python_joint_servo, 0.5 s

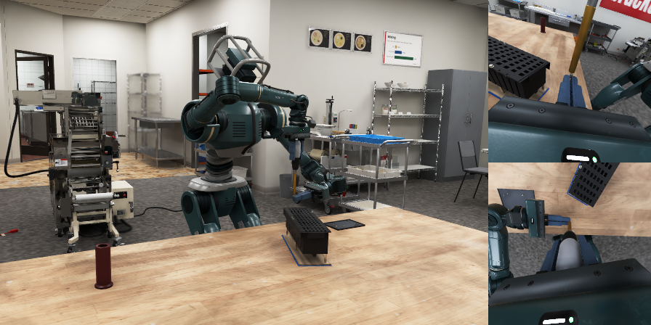R joints 115 18 -104 100 113 -82 77, 409 -25 292, -1 -1 -100, 0 -100 1, 35. L joints 34 22 -44 78 115 -77 94, 412 -16 126, -33 -92 -20, -94 34 0, 2. Torso joints 399. Base. Camera 1454 -1353 502, -70 70 -14, 71 71 2
right.servo_j([2.012, 0.321, -1.813, 1.739, 1.975, -1.425, 1.335])
right.gripper.move(0.035)
left.servo_j([0.590, 0.382, -0.771, 1.362, 2.008, -1.338, 1.638])
left.gripper.move(0.002)
torso.move(0.399)
base.move(0.000, 0.000, 0.000)

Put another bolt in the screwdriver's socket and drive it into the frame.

right.servo_j([2.001, 0.323, -1.819, 1.752, 1.963, -1.412, 1.346])
right.gripper.move(0.000)
left.gripper.move(0.003)
